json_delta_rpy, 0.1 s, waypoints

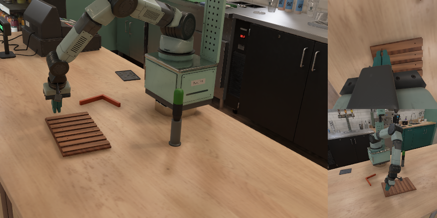R 516 -118 63, -5 -31 -95, -99 15 0, 6. Camera 1018 1282 736, -54 -73 -41, -82 57 6

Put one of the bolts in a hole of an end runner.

{"arm": {"position": {"x": 1.6, "y": -1.1, "z": -16.0}, "rotation": {"roll": 0.1, "pitch": -0.1, "yaw": 0.2}, "grip": 0.00}}
